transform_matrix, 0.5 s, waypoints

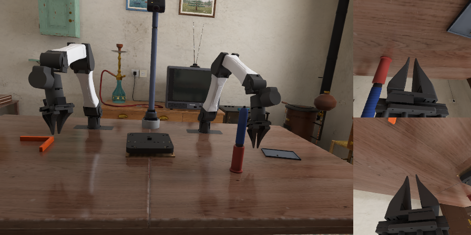R 471 -343 103, 21 19 -96, -68 74 -1, 18. L 450 425 66, 40 -1 -92, 15 99 5, 13. Camera 1360 -9 386, -97 11 -23, 10 99 7
right matrix: -0.703 -0.678 0.215 0.471 -0.650 0.735 0.190 -0.343 -0.287 -0.006 -0.958 0.103; gripper: 0.018
left matrix: -0.904 0.149 0.401 0.450 0.156 0.988 -0.014 0.425 -0.398 0.049 -0.916 0.066; gripper: 0.013

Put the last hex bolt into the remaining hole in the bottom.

right matrix: -0.703 -0.678 0.215 0.471 -0.650 0.735 0.190 -0.343 -0.287 -0.007 -0.958 0.103
left matrix: -0.950 -0.017 0.313 0.406 -0.012 1.000 0.017 0.552 -0.313 0.012 -0.950 0.046
